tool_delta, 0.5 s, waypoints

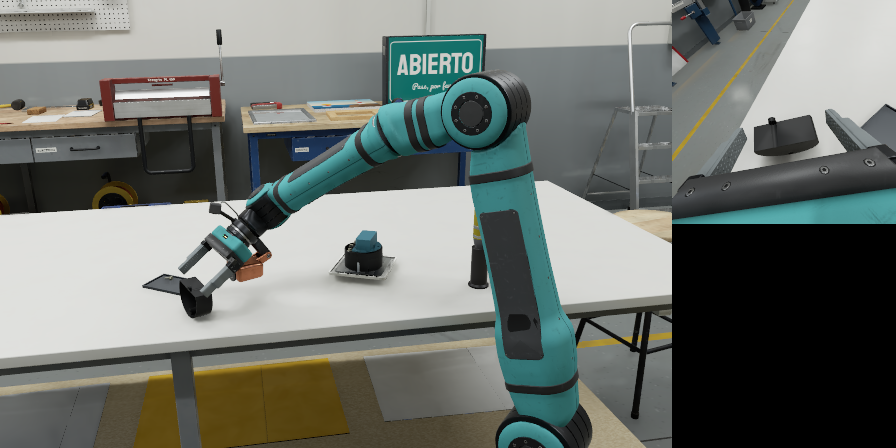R -310 524 1224, -70 58 -42, -57 -9 82, 110. Camera 607, -1 32 95, 100 2 0

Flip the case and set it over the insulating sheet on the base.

R473495517499501499500
